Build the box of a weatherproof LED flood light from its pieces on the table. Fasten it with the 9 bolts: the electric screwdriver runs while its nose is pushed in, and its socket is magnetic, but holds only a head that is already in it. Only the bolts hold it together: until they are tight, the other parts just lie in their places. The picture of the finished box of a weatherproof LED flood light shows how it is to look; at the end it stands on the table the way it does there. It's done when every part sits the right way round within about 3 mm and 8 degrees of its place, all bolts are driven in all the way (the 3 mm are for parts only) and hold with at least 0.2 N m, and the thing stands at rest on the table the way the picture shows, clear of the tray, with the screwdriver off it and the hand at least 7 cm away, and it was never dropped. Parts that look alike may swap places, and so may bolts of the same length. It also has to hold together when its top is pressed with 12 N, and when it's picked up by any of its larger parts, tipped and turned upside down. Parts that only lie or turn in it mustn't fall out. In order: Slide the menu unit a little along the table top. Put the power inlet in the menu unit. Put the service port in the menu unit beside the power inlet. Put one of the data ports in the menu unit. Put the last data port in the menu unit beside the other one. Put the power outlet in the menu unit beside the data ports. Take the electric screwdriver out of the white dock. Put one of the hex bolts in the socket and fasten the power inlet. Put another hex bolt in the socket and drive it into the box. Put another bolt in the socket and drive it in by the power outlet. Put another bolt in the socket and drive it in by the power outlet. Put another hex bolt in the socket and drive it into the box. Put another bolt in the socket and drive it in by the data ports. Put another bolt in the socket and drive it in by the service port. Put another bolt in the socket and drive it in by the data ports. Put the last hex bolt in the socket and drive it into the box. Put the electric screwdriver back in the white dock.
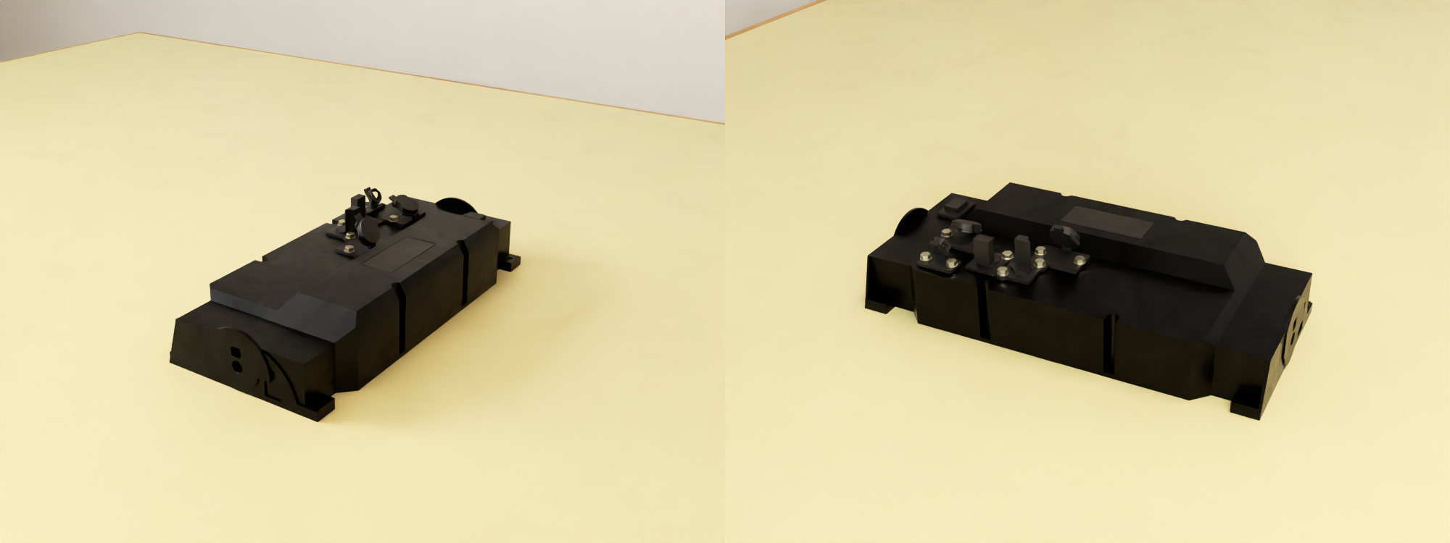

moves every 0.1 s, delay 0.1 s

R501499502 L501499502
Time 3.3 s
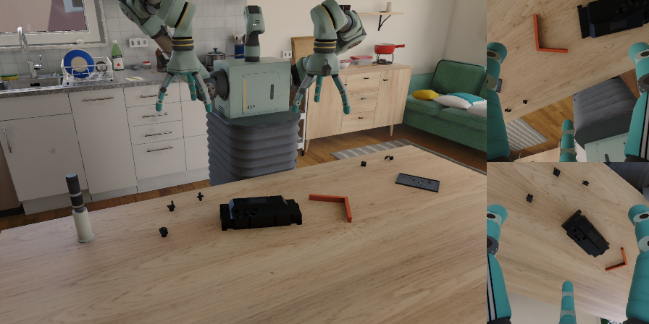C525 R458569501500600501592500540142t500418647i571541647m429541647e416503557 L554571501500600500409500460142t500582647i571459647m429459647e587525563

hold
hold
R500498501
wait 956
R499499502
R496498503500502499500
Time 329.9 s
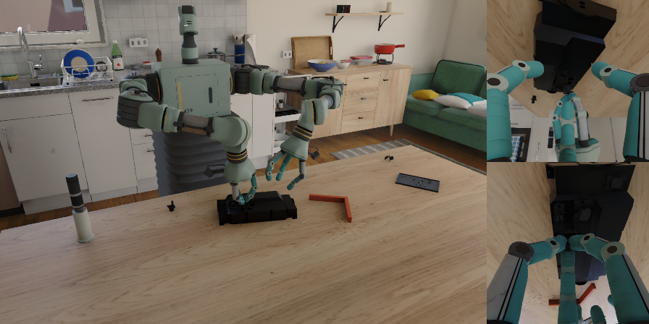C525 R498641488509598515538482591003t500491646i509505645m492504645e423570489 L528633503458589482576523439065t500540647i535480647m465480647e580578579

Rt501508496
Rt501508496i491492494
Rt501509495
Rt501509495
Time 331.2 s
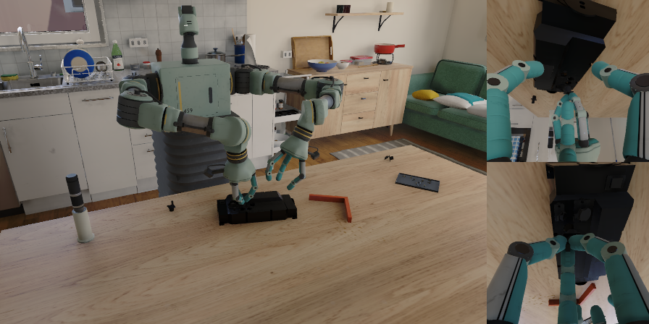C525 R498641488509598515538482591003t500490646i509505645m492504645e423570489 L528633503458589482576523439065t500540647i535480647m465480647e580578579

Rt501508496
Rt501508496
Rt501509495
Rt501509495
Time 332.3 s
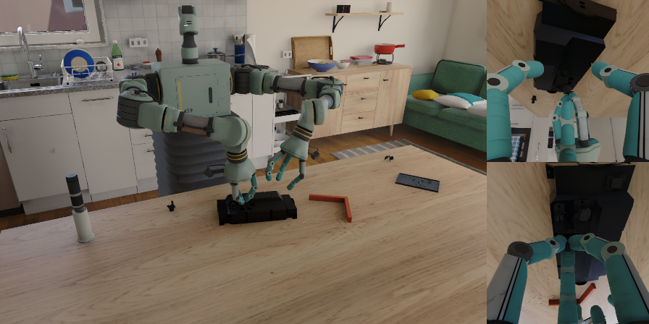C525 R498641488509598515538482591003t500490646i509504645m492504645e423570489 L528633503458589482576523439065t500540647i535480647m465480647e580578579

Rt501508496
Rt501508496
Rt501508496
Rt501508495
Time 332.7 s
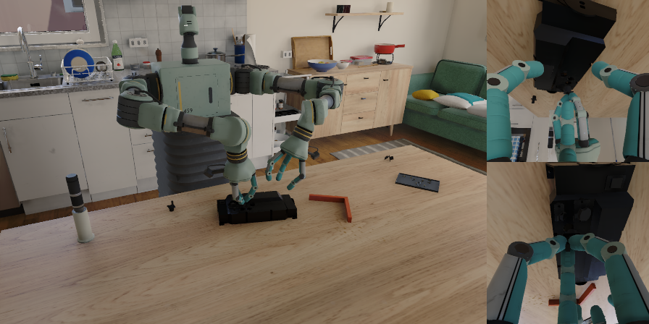C525 R498641488509598515538482591003t500490646i509504645m492504645e423570489 L528633503458589482576523439065t500540647i535480647m465480647e580578579

Rt501509495
Rt501508496
Rt501508496
Rt501508496
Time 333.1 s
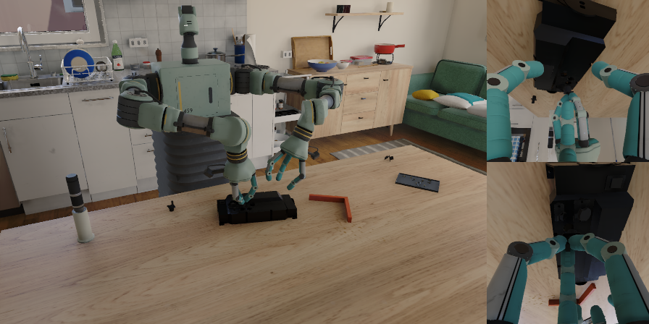C525 R498641488509598515538482591003t500490645i509504645m492504645e423570489 L528633503458589482576523439065t500540647i535480647m465480647e580578579

Rt501509496
Rt501509496
Rt501509495
Rt501508496
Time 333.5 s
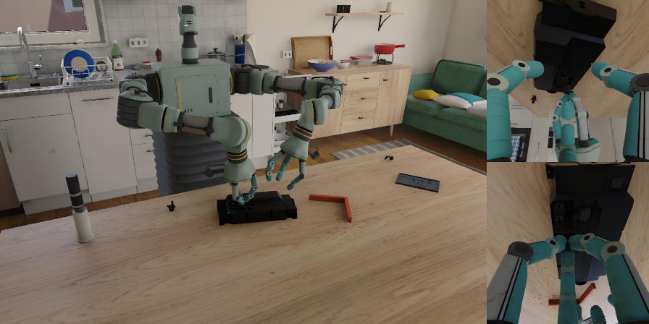C525 R498641488509598515538482591003t500490646i509504645m492504645e423570489 L528633503458589482576523439065t500540647i535480647m465480647e580578579

Rt501508496
Rt501508496
Rt501508496
Rt501508496
Rt501508496
Rt501508496
R499500501t501508495
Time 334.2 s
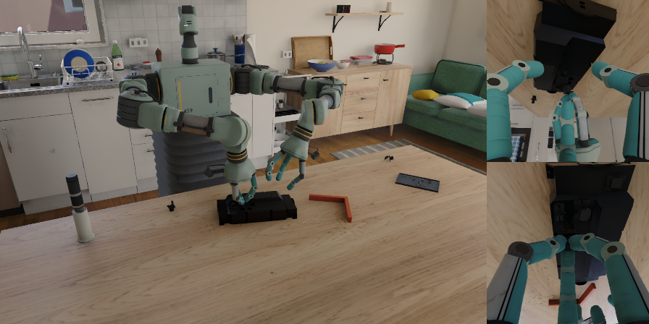C525 R498641488509598515538482591003t500490646i509504645m492504645e423570489 L528633503458589482576523439065t500540647i535480647m465480647e580578579

Rt501508496
R499502501500500499500t501508496
R498503500t501509496
R498503500500500498500t501509495
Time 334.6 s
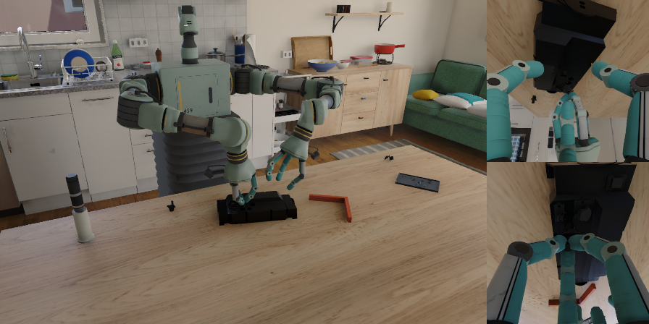C525 R498642488510598515538482591003t500490646i509504645m492504645e423570489 L528633503458589482576523439065t500540647i535480647m465480647e580578579

R498503500t501509495
R499501501t501508496
Rt501508496i492493495
Rt501508496
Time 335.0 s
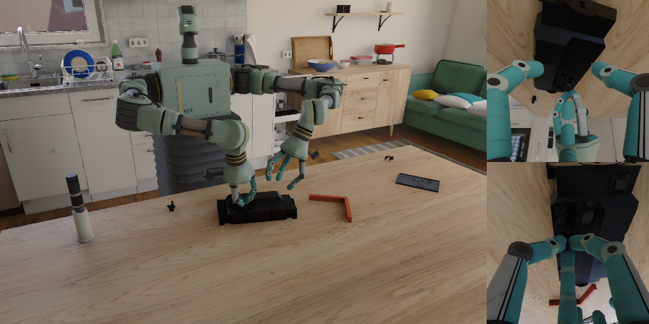C525 R498643487511598516538481591003t500490646i509504645m492504645e422571488 L528633503458589482576523439065t500540647i535480647m465480647e580578579

R499499501t501508496
Rt501509495i491492494
Rt501509495
Rt501509495
Rt501508496
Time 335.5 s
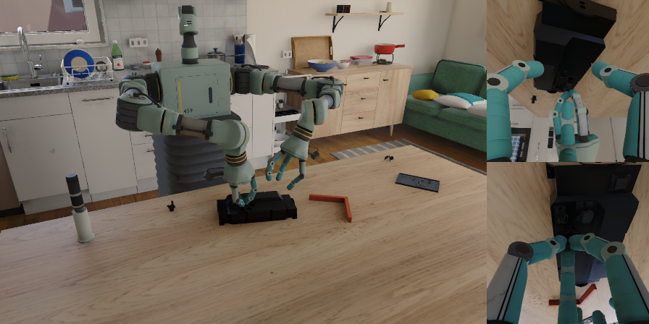C525 R498643488511598515538481591003t500491646i509505645m493504645e422571488 L528633503458589482576523439065t500540647i535480647m465480647e580578579

Rt501508496i492492494
Rt501508496
Rt501508495i491492494
Rt501508496
Rt501508496
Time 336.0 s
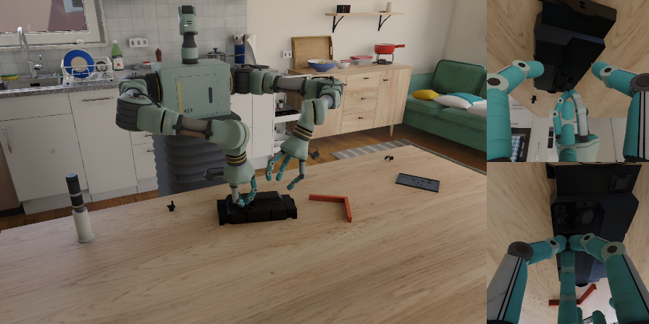C525 R498643488511598516538481591003t500490645i509505645m493504645e422571488 L528633503458589482576523439065t500540647i535480647m465480647e580578579

Rt501508496
Rt501509495
Rt501509495
Rt501509495
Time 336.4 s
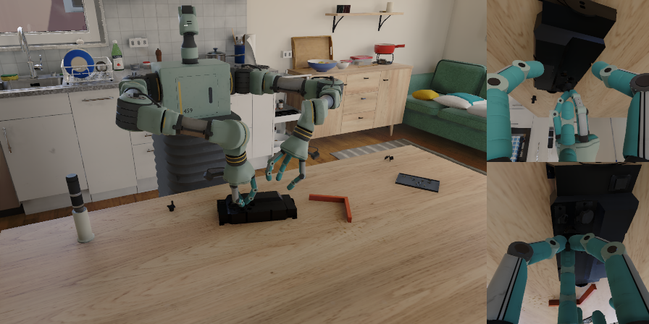C525 R498643488511598516538481591003t500490646i509505645m492504645e422571488 L528633503458589482576523439065t500540647i535480647m465480647e580578579

Rt501508496
Rt501508496i492492494
Rt501508496
Rt501509496
Rt501509496
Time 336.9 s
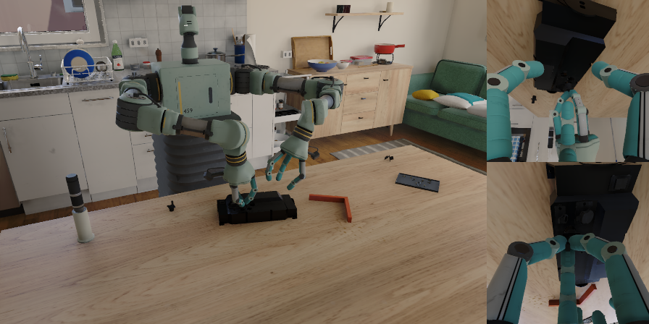C525 R498643488511598515538481591003t500490646i509504645m492504645e422571488 L528633503458589482576523439065t500540647i535480647m465480647e580578579

Rt501509496
Rt501508496
Rt501508496
Rt501508496
Rt501508495
Rt501508495
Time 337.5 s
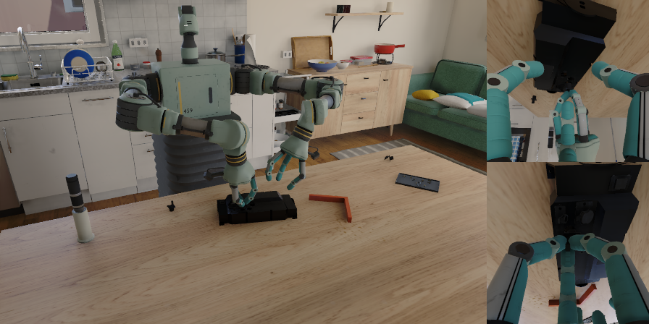C525 R498643488511598515538481591003t500490646i509505645m493504645e422571488 L528633503458589482576523439065t500540647i535480647m465480647e580578579

Rt501508496
Rt501508496
Rt501508496
Rt501509496
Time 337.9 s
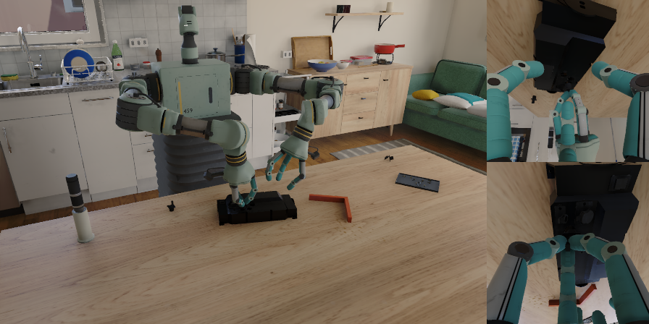C525 R498643488511598515538481591003t500490646i509504645m493504645e422571488 L528633503458589482576523439065t500540647i535480647m465480647e580578579

Rt501509496
Rt501509496
Rt501508496i492492495
Rt501508496
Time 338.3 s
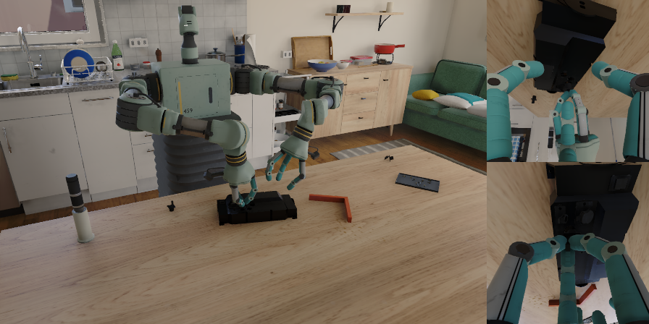C525 R498643488511598515538481591003t500491646i509505645m493504645e422571488 L528633503458589482576523439065t500540647i535480647m465480647e580578579

Rt501508496
Rt501509495i491492494
Rt501509495m504497498
Rt501509495
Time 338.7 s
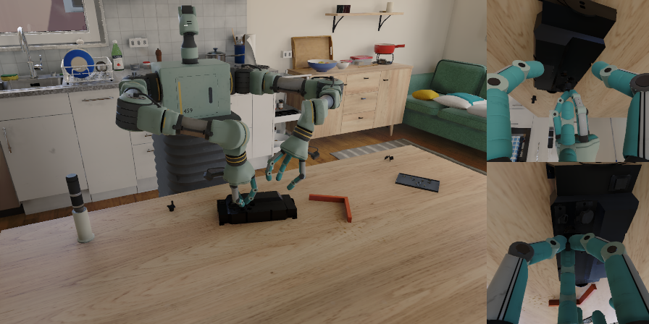C525 R498643488511598516538481591003t500491646i509505646m493504645e422571488 L528633503458589482576523439065t500540647i535480647m465480647e580578579

Rt501508495i492492494
Rt501508495
Rt501508496
Rt501508496
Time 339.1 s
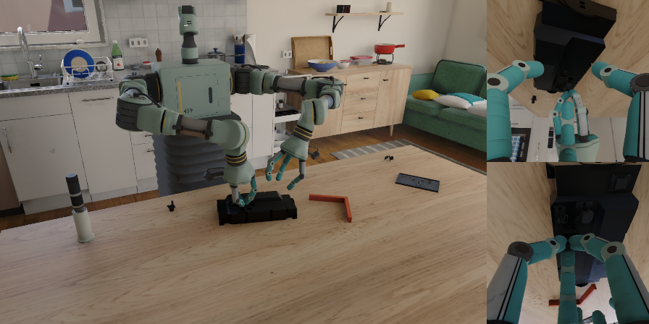C525 R498643488511598515538481591003t500491645i509505645m492504645e422571488 L528633503458589482576523439065t500540647i535480647m465480647e580578579

Rt501508496
Rt501509495i492492494
Rt501509495
Rt501509495
Rt501508496i492492495
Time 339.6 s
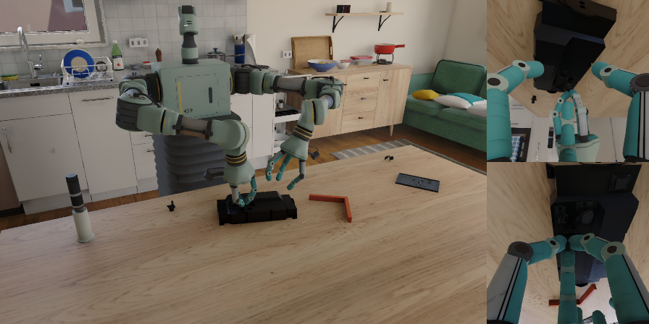C525 R498643488511598516538481591003t500490646i509505645m492504645e422571488 L528633503458589482576523439065t500540647i535480647m465480647e580578579

Rt501508496
Rt501508496
Rt501509495i491492494
Rt501509496
